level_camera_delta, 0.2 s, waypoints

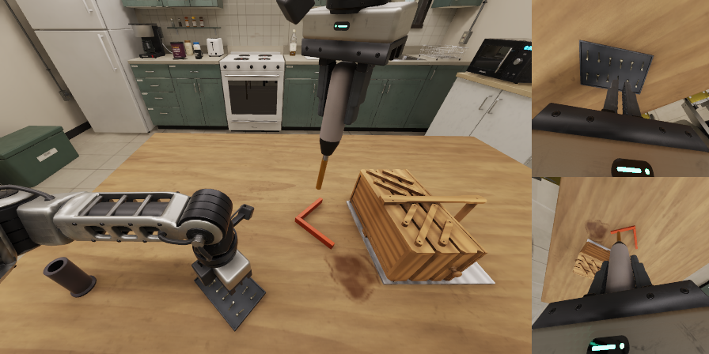R 110 105 294, 9 99 9, -69 0 72, 36. L -79 418 178, 1 100 2, 72 1 -69, 9. Base. Camera 489, 0 62 78, 100 0 0

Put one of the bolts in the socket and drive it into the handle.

R500499500500500500490 L511521493498501501501 B500500500
